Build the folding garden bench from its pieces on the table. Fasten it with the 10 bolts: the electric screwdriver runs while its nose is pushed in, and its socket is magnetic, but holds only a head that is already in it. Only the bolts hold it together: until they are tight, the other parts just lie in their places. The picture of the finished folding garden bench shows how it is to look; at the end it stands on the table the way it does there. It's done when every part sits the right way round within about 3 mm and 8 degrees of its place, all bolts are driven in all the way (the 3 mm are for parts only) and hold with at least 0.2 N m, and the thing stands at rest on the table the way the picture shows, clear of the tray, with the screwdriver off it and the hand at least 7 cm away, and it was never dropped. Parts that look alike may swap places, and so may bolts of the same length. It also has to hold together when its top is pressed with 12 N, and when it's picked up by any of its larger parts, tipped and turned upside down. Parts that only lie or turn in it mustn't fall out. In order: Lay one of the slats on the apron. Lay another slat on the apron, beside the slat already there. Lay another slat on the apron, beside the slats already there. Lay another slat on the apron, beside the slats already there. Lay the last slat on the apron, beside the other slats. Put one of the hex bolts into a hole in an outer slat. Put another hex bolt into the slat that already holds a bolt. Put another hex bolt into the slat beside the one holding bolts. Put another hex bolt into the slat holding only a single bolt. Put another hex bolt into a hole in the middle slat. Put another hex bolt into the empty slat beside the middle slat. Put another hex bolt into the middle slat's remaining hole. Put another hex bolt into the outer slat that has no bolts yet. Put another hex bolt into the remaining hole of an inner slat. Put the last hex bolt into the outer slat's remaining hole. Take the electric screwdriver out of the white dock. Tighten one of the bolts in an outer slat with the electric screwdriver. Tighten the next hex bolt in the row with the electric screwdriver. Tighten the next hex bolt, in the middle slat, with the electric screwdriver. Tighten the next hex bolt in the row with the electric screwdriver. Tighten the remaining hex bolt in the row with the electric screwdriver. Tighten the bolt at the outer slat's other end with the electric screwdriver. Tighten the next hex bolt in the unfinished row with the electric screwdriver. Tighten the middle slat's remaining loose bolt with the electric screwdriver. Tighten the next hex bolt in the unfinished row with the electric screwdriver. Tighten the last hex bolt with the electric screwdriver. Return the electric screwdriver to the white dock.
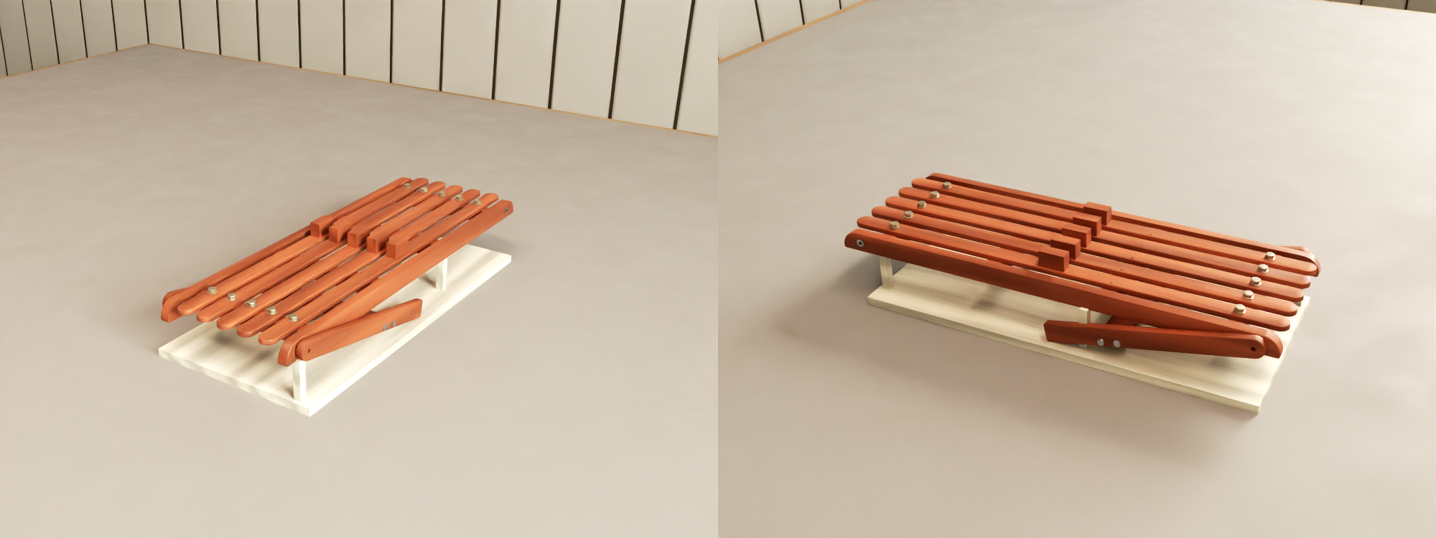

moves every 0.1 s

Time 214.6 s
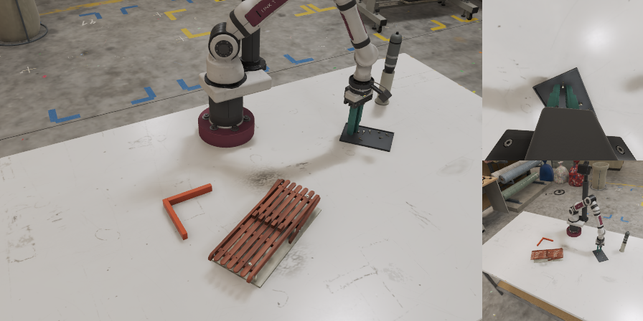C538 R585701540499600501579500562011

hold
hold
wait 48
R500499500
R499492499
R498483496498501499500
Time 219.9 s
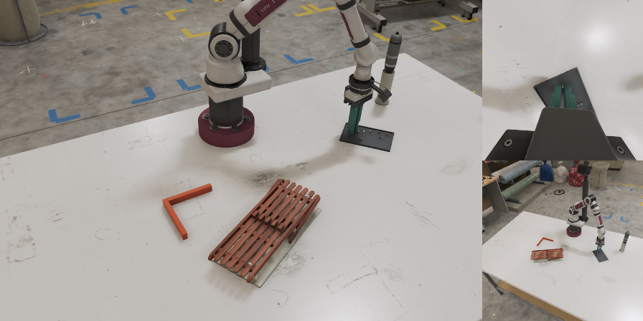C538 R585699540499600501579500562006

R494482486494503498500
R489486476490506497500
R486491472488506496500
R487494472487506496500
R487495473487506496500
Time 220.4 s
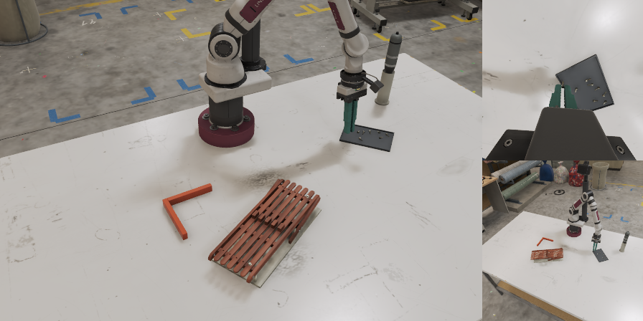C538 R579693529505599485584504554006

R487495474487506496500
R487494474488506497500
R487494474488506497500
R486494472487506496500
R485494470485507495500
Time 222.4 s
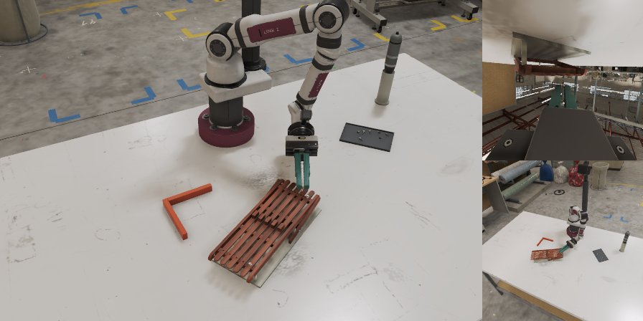C538 R538684458494525403600496493006

R500504500500500500500
hold
hold
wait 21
R499501500
R498502499
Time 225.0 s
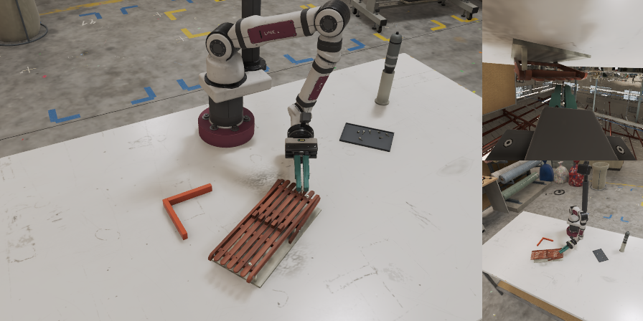C538 R537685458494525403600496493006

R498503499
R499502500
R500502501
R500502500
hold
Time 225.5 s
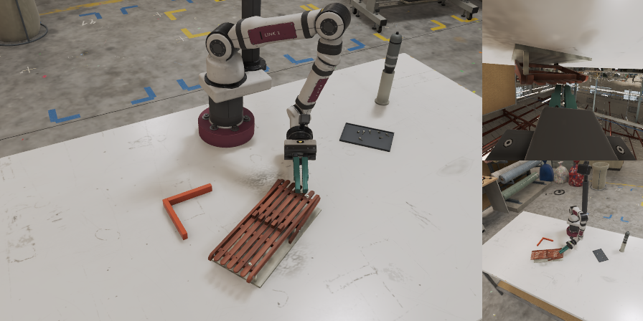C538 R537686458494525403600496493006

R500501500
hold
R499502500
R499502500
hold
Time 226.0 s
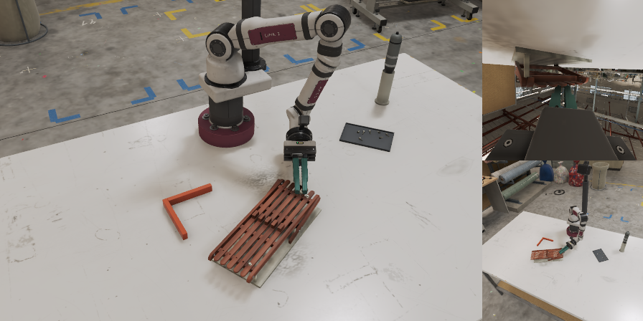C538 R537687458494525403600496493006

R500502500
hold
R500501500
R500501500
R500501500
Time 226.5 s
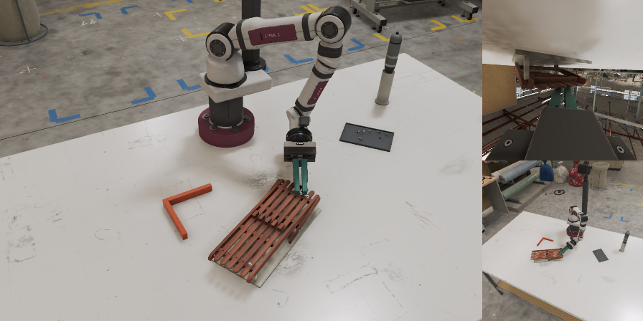C538 R537687458494525403600496493006

hold
R500502500
hold
R500500500500500500500
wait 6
R500500500500500500515
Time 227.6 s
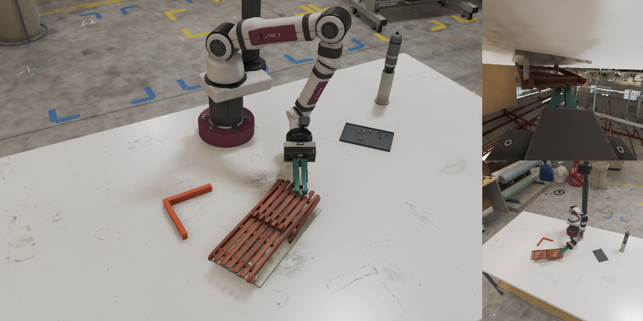C538 R537687458494524403600495493006

R500500500501500500504
hold
R500500500500500500500
hold
hold
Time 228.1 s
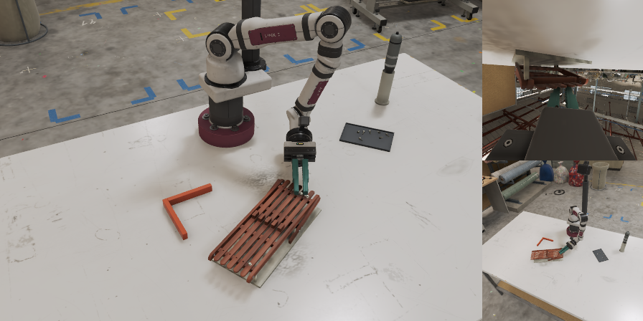C538 R537687458494525403600496493010

hold
hold
hold
hold
hold
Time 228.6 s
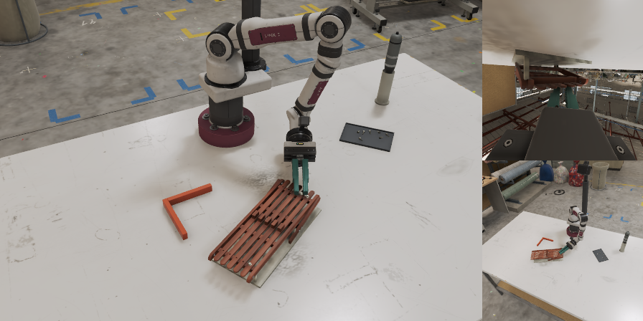C538 R537687458494525403600496493010

hold
hold
hold
hold
hold
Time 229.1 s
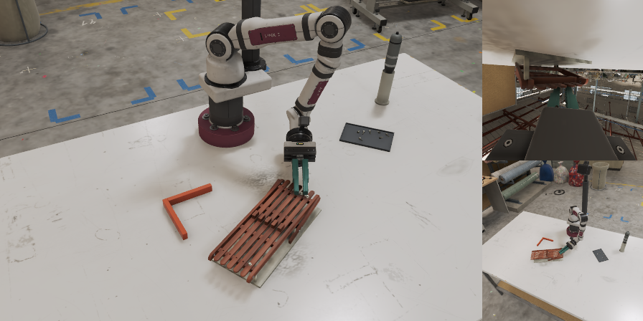C538 R537687458494525403600496493010

hold
hold
hold
hold
hold
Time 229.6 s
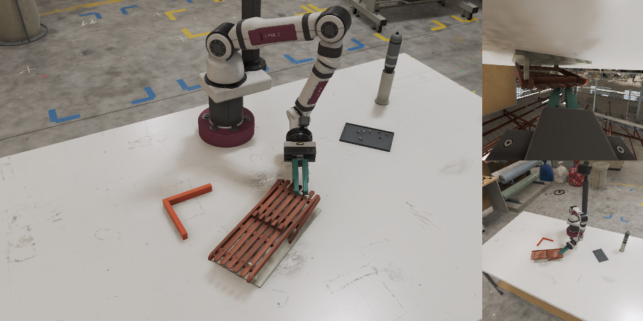C538 R537687458494525403600496493010

hold
hold
hold
hold
hold
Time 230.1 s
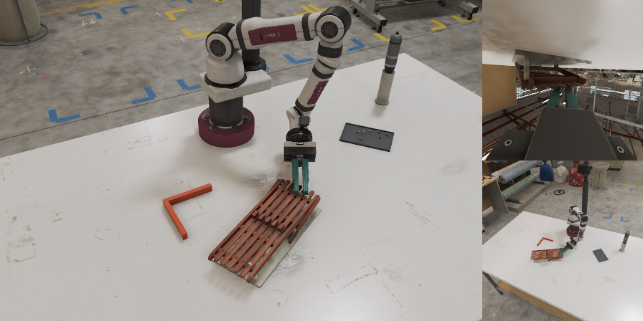C538 R537687458494525403600496493010

hold
hold
hold
hold
hold
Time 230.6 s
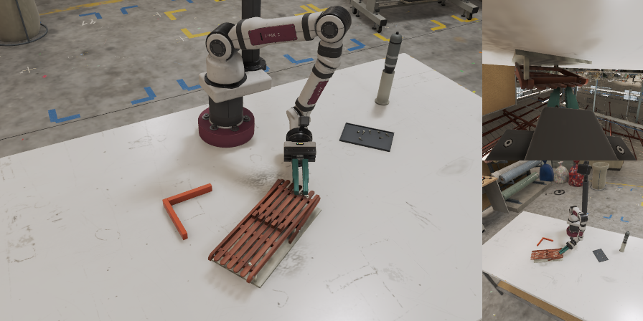C538 R537687458494525403600496493010

hold
hold
hold
hold
hold
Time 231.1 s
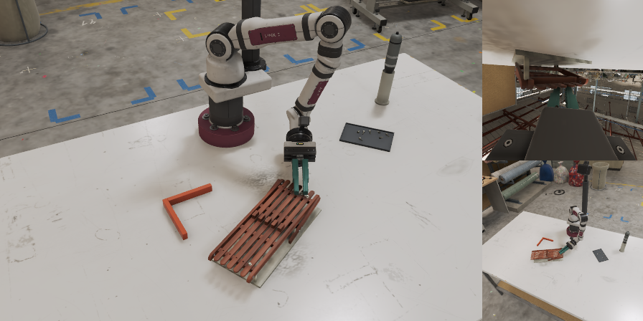C538 R537687458494525403600496493010

hold
hold
hold
hold
hold
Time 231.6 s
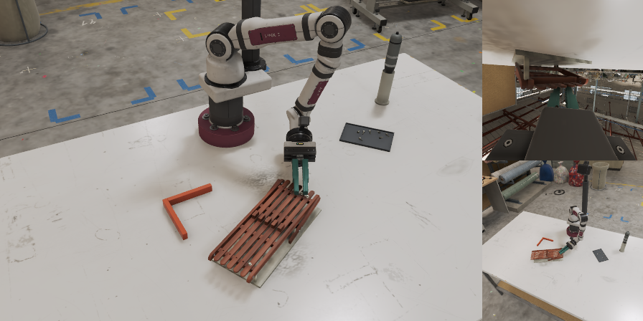C538 R537687458494525403600496493010

hold
hold
hold
hold
hold
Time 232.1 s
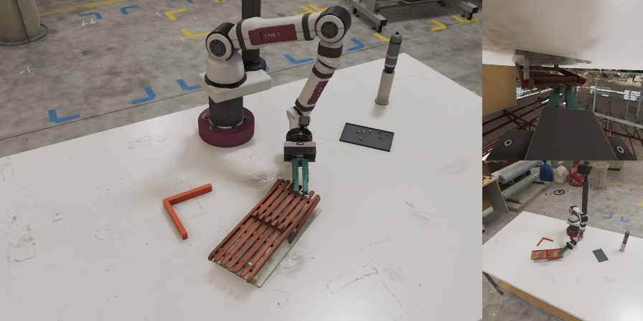C538 R537687458494525403600496493010

hold
hold
hold
hold
hold
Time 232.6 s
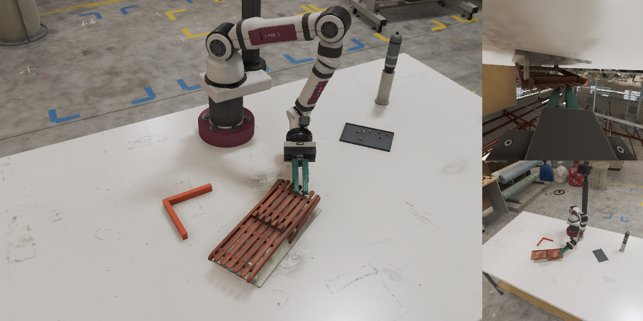C538 R537687458494525403600496493010

hold
R500499500
R500495500
R501491501
R505488505502502499500
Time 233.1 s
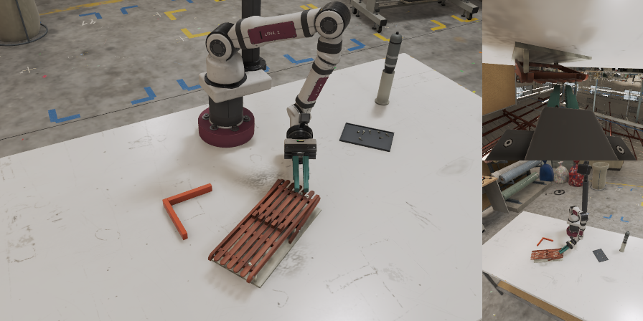C538 R537685458494526404600495492010

R510488511506504497504
R518493520510506495500
R524499528514508493497
R529502532516510491500
R532503534518511491500
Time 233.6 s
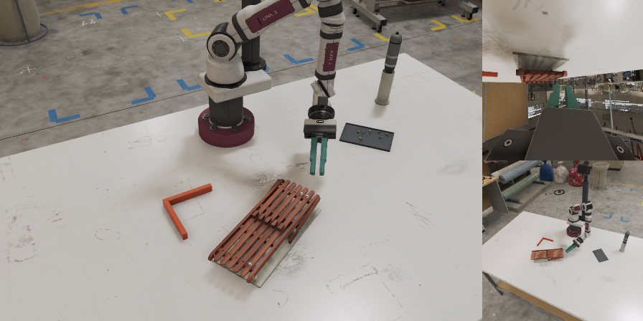C538 R549682471485547413596486476011

R534504537519511490500
R535505540519511490500
R535506541520511490500
R536506541521511489500
R537507541521512489500
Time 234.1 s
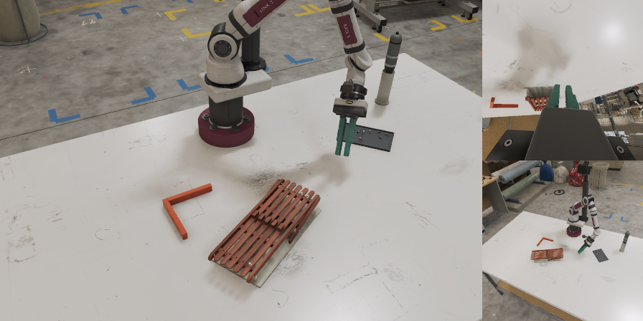C538 R569684492482577438585481451011

R536508541520512490500
R537508542520511490500
R538507542521511489500
R537506542521511489500
R536507541520511489500
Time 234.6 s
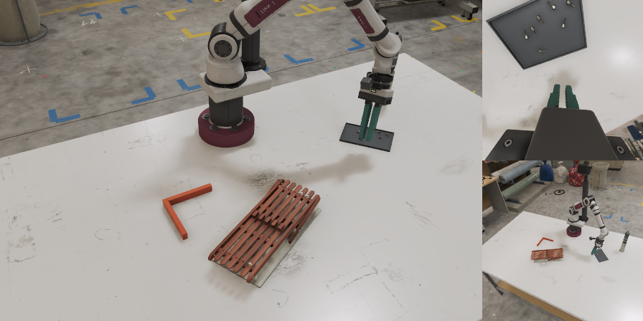C538 R589688513489595472569487429011

R534508539519511490500
R533508536518510491500
R529507531516508492500
R523506524512507493500
R515507516508505495500
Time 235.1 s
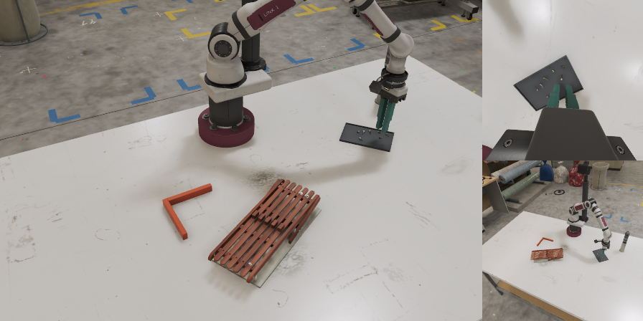C538 R603691528500600497556497417011

R508509508505502497500
hold
R501502500
hold
hold
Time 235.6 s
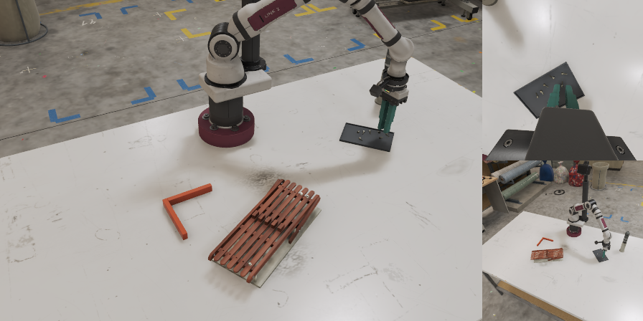C538 R605693530503600501554499416011

hold
hold
hold
hold
hold
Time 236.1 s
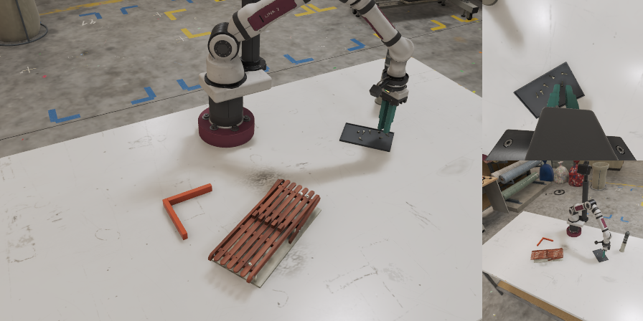C538 R605693530503600501554499416011

hold
hold
hold
hold
hold
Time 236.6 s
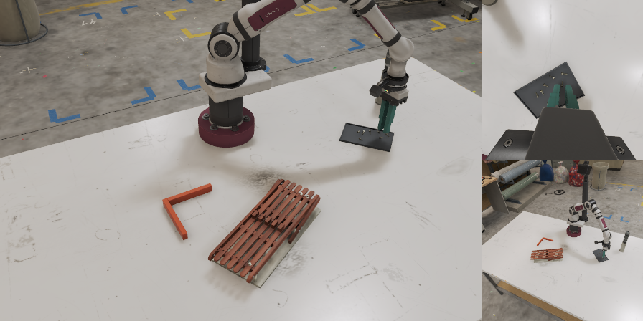C538 R605693530503600501554499416011

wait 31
R499501500
R498504499500501500500
R496507498
R495510497
R494511497500501500500
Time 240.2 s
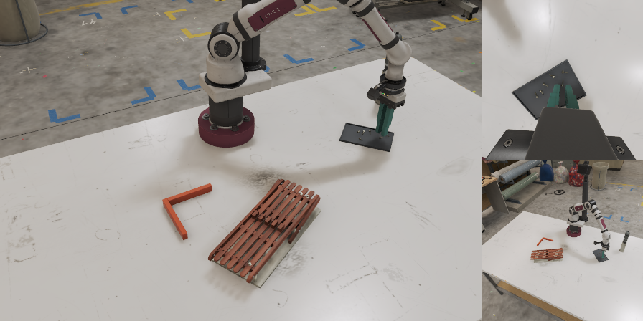C538 R603696529503600501554499416011

R496510498
R499509499
R500507500
R500505500
hold
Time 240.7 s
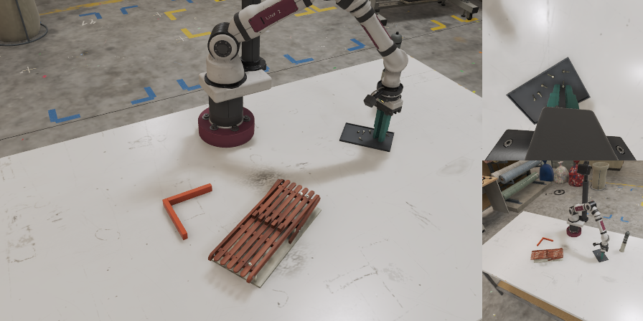C538 R602701528503600501553499415011

hold
hold
hold
hold
R500501500500500500489
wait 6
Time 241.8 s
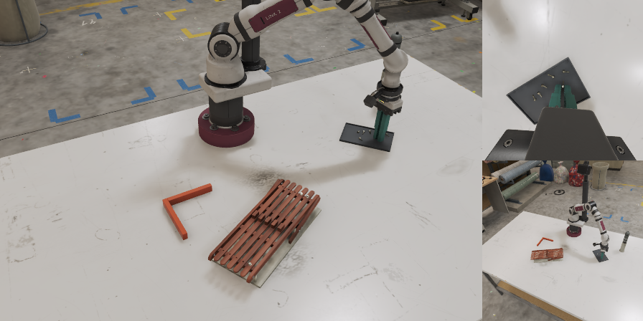C538 R602701528503600501553500415006

hold
hold
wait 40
R500500500
R499492499500501500500
R497481496501504501500
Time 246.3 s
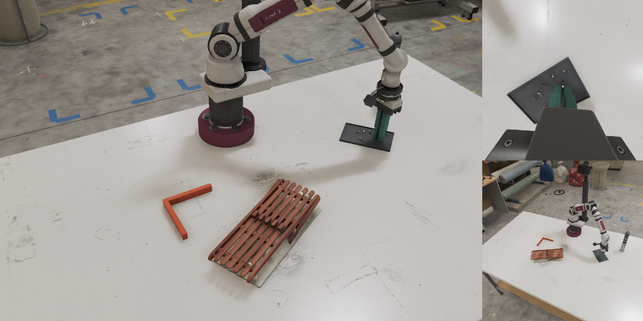C538 R602699528503600501552499415006

R490479489503511502500
R482483481505519504500
R478487477507524505500
R476489476508526506500
R476490476508527506500
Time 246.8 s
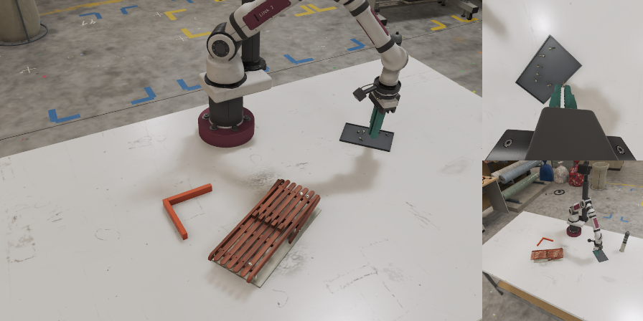C538 R592691518500599512520511403006

R476491475507526505500
R476492475507526505500
R477493475508526505500
R477494474508526505500
R477494474509526504500
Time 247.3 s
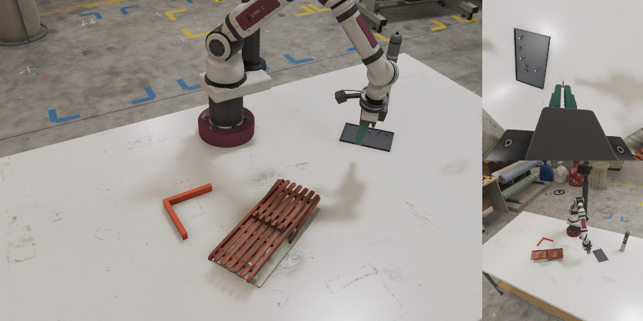C538 R577687505502596527470526408006

R477494475509526504500
R478494475509526504500
R479494474509526503500
R479494474509526503500
R478494473510526503500
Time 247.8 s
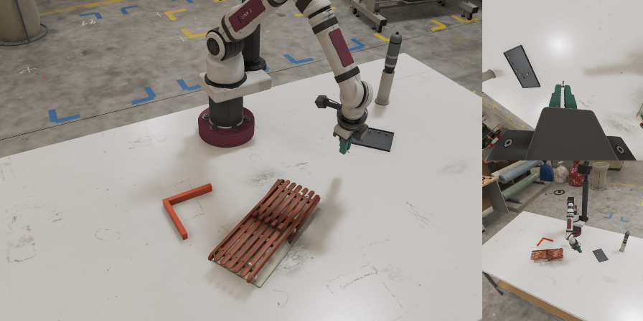C538 R564684492514591540430538439006

R478495474510525502500
R479495473510525502500
R480495472510525501500
R480496472511525501500
R480497471511525500500
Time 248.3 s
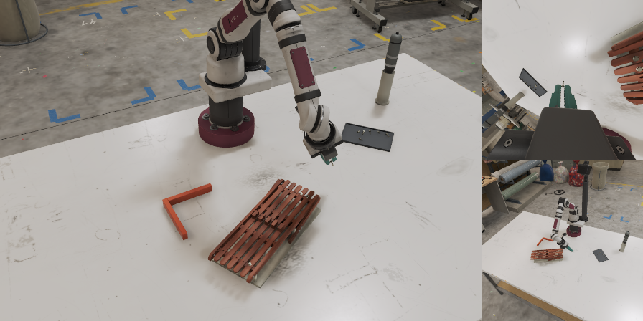C538 R552681479534582546411544487006

R480497470511525500500
R480497471511525499500
R480497471510525499500
R480498471511525498500
R480498470511525497500
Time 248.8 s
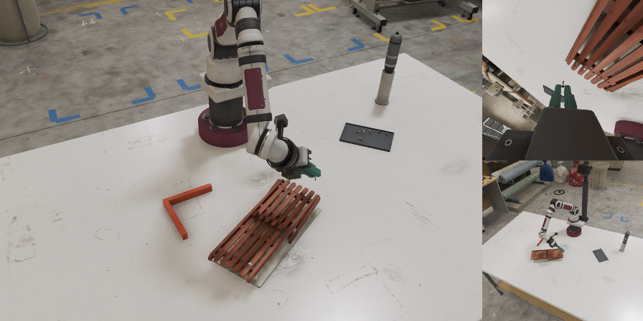C538 R540679464557571541419544538006

R479498470511525497500
R479498469511525496500
R479498468510525495500
R479498468510525494500
R479498468510525494500
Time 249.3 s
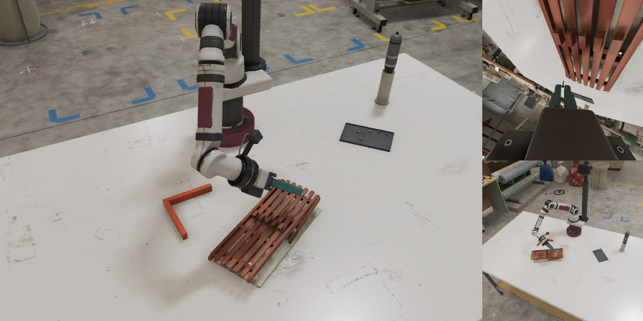C538 R529678449579557522451537578006

R478499467510524493500
R477500466510524492500
R477500465510525492500
R476501465509525492500
R476502466508525491500
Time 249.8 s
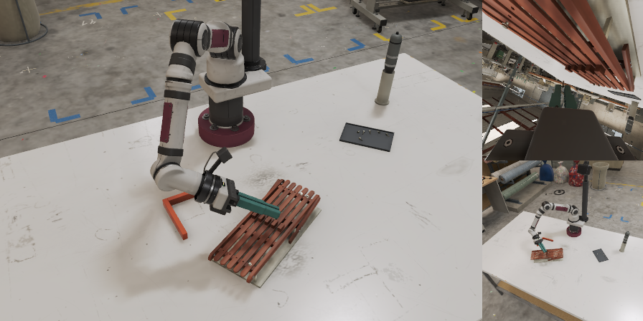C538 R516678431590543493496524597006

R476503466508525490500
R476504466507524489500
R476505467506522489500
R479506471505519491500
R482507477504516493500
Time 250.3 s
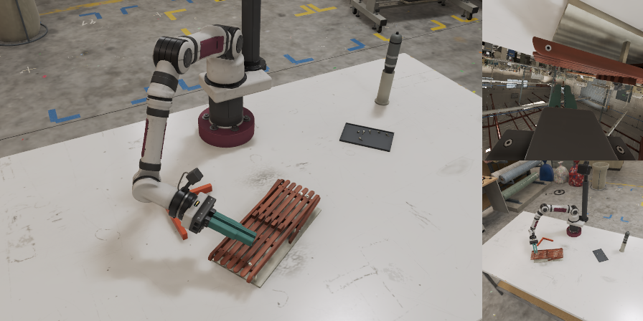C538 R504680414588528461539508592006

R489510485502511495500
R495513493501506498500
R499510497
hold
hold
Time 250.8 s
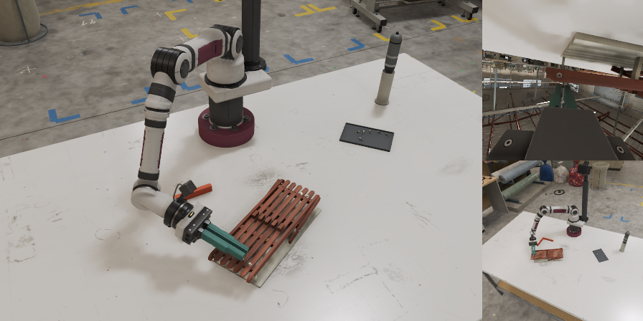C538 R501684410584525452549504587006

R500500501
hold
R500500500
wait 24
R500501499
R499502498
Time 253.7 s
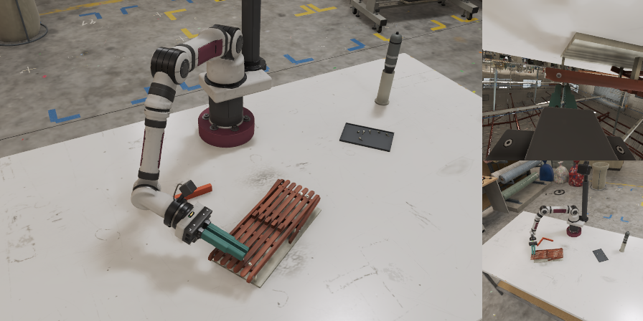C538 R501684410584525452548504587006

R499503499
R500503500
R500502500
R500502500
hold
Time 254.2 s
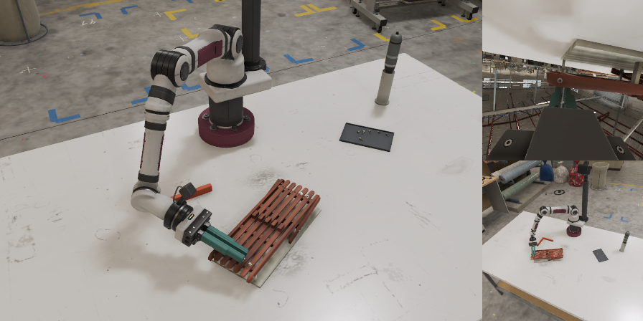C538 R501686410584525452548504587006

R499501500
R500501500
R500501501
R501502501
R500502500
